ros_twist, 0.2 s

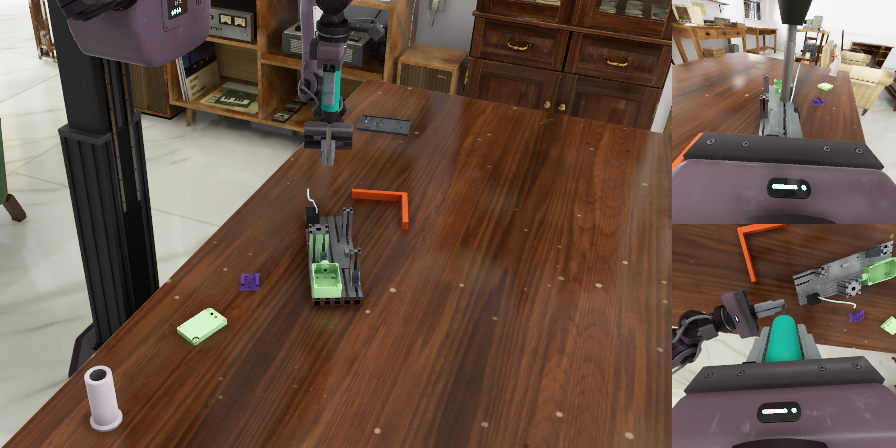R 426 73 296, 0 -1 -100, 22 -97 0, 36. L 422 82 141, 35 -93 -12, -94 -35 0, 1. Base. Camera 901 -1229 873, -27 79 -54, 93 35 4

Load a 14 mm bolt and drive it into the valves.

right_twist: {linear: {x: 0.002, y: -0.007, z: -0.004}, angular: {x: 0.03, y: 0.00, z: 0.83}}
right_gripper: {position: 0.026}
left_twist: {linear: {x: 0.000, y: 0.000, z: 0.000}, angular: {x: 0.00, y: 0.00, z: 0.00}}
left_gripper: {position: 0.000}
cmd_vel: {linear: {x: 0.000, y: 0.000}, angular: {z: 0.00}}
